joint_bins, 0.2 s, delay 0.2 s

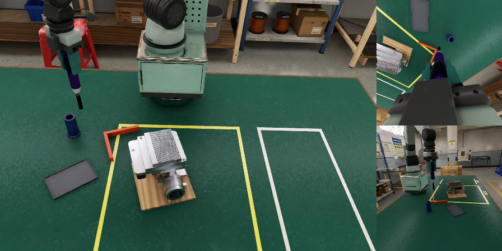R joints 49 13 8 117 -3 50 -3, 292 -294 323, 0 -1 -100, -59 -80 0, 35. Camera 1090 14 869, -72 4 -70, 1 100 5

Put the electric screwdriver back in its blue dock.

135 140 124 128 128 116 118 72
